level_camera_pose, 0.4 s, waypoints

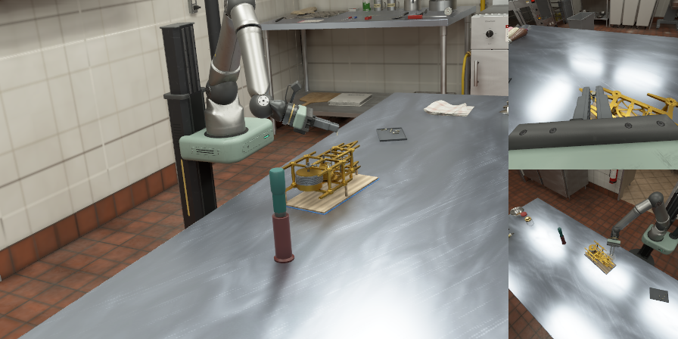R 190 516 1850, 93 36 -9, -9 -2 -100, 8. Base. Camera 1443, -3 32 95, 100 9 0
R548629712593536491491498400008 B500500500

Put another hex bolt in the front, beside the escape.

R545634708593531481480500402006
